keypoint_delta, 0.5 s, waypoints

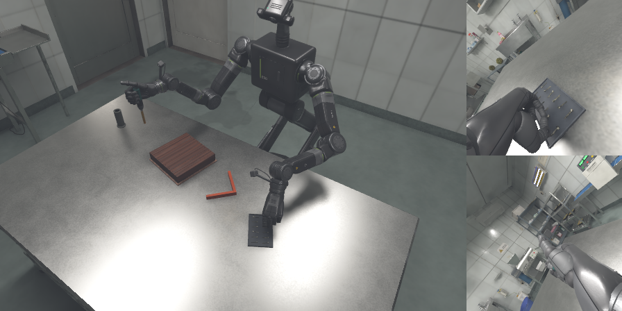R -432 741 1155, -16 -1 -99, -99 0 16, 0, tips 65 95 79, 22 48 76, 5 45 74, -11 43 73, -29 47 75. L 141 1049 738, -1 100 -5, 29 5 95, 0, tips 18 -40 106, 19 -53 108, 7 -44 66, -10 -42 59, -21 -41 53. Base. Camera 1059, 0 68 73, 100 -1 0

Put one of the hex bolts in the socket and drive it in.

R500498498501501500501502500t500500500i500500497m500501496r500501498l500500499 L500492500502500505499500496t501497499i500504498m500500498r500500499l500499498 B500500500
